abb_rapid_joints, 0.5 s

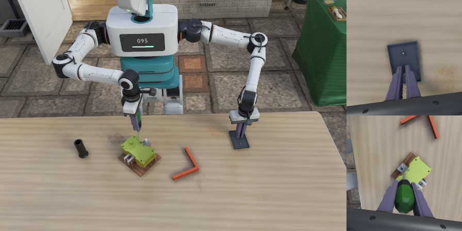R joints 97 14 -88 84 -84 94 -10, 471 -23 218, 0 0 -100, 99 -17 0, 32. L joints 57 79 -75 98 -98 73 -154, 392 467 26, 0 0 -100, 12 -99 0, 8. Torso joints 349. Base. Camera 1278 155 1173, -67 -2 -75, 1 100 -3
T_ROB_R: MoveAbsJ [97.2,14.2,-88.3,84.5,-83.5,94.4,-9.8], vmax, fine, tool0;
T_ROB_R: g_MoveTo 32.2;
T_ROB_L: MoveAbsJ [56.6,79.4,-75.3,98.0,-98.4,72.8,-153.9], vmax, fine, tool0;
T_ROB_L: g_MoveTo 8.0;
Set_torso [349.4];
Set_base [0.0,0.0,0.0];

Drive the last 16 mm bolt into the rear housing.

T_ROB_R: MoveAbsJ [96.5,14.2,-88.8,84.6,-84.3,93.6,-9.8], vmax, fine, tool0;
T_ROB_R: g_MoveTo 0.2;
T_ROB_L: MoveAbsJ [56.6,79.3,-75.3,97.9,-98.4,72.9,-153.9], vmax, fine, tool0;
T_ROB_L: g_MoveTo 9.0;
Set_base [0.2,0.1,0.0];
